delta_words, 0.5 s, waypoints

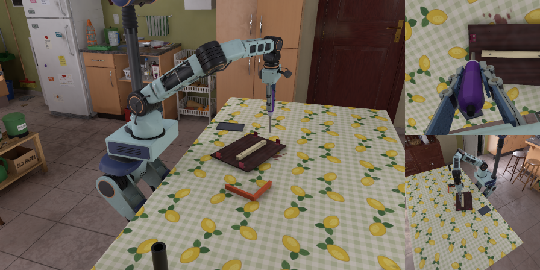R 303 514 1372, 7 99 10, -48 12 -87, 28. Base. Camera 726, -1 43 90, 100 3 0

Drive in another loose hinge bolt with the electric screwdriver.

R right 56 down 22 near 18 tipnear 7 tipleft 6 close 10 B500500500
